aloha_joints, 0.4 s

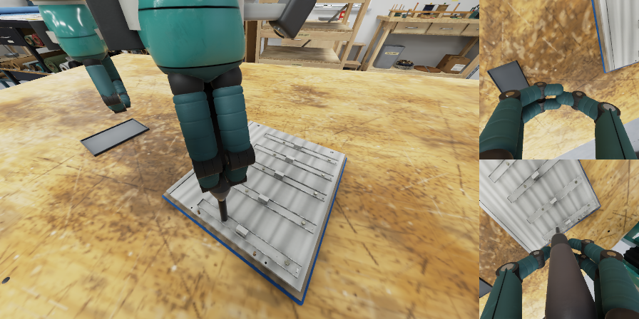R joints 109 20 -91 104 -81 72 66, 295 80 155, -5 -3 -100, -79 -60 6, 20, tips 0 -18 143, 12 21 145, -12 18 146. L joints 52 74 -46 113 -99 88 -84, 404 315 127, 1 0 -100, -68 -73 0, 0, tips 0 4 129, 12 -2 129, -12 -4 130. Torso joints 480. Base. Head 15 45. Camera 186 21 277, 68 18 -71, 26 -97 0
[0.908, 1.299, -0.808, 1.980, -1.735, 1.535, -1.473, 0.00, 0.000, 0.004, 0.129, 0.012, -0.002, 0.129, -0.012, -0.004, 0.130, 1.900, 0.352, -1.589, 1.823, -1.417, 1.251, 1.159, 0.16, 0.000, -0.018, 0.143, 0.012, 0.021, 0.145, -0.012, 0.018, 0.146, 0.480, 0.000, 0.000, 0.000, 0.263, 0.786]

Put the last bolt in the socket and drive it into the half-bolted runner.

[0.908, 1.299, -0.807, 1.980, -1.735, 1.536, -1.473, 0.00, 0.000, 0.003, 0.127, 0.012, -0.002, 0.129, -0.012, -0.002, 0.129, 1.893, 0.350, -1.597, 1.824, -1.427, 1.245, 1.161, 0.04, 0.000, 0.004, 0.133, 0.012, -0.002, 0.136, -0.012, 0.004, 0.140, 0.480, 0.000, 0.000, 0.000, 0.261, 0.785]
